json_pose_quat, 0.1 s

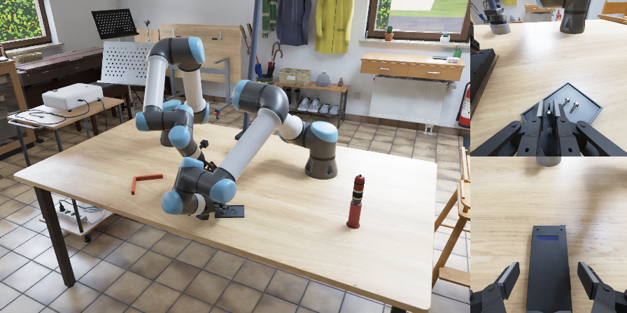R 401 1 73, -58 0 -82, 0 100 0, 85. L 542 164 27, -85 19 -50, 22 98 0, 14. Camera 1565 768 819, -79 -42 -44, -46 89 -2
{"right": {"position": [0.401, 0.001, 0.073], "rotation": [0.302, 0.002, -0.953, -0.001], "gripper": 0.085}, "left": {"position": [0.542, 0.164, 0.027], "rotation": [0.498, -0.096, -0.860, -0.054], "gripper": 0.014}}

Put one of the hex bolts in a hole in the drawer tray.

{"left": {"position": [0.542, 0.164, 0.023]}}
